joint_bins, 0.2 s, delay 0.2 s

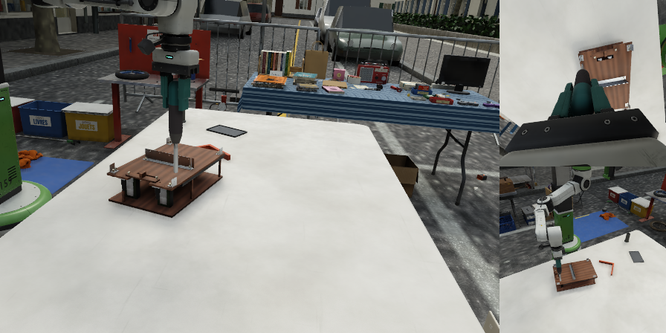R joints 76 79 -85 61 -102 89 90, 776 -411 1042, 0 0 -100, -96 27 0, 32. Torso joints 549. Base. Camera 1051 -1332 1266, -9 93 -36, 99 13 7

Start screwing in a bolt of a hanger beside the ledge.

128 128 128 128 128 128 128 0 128 128 128 128
